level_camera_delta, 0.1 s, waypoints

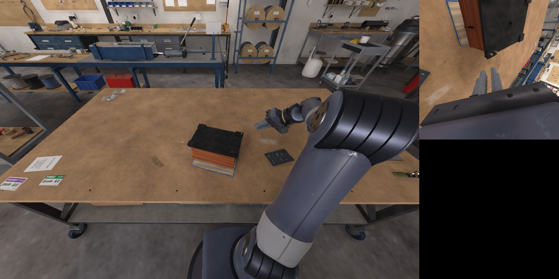R 237 441 522, -59 71 39, -76 -65 2, 12. Base. Head 0 45. Camera 698, 0 71 70, 100 0 0

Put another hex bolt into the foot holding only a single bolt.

R533510519486538517500 B500499500 E501498
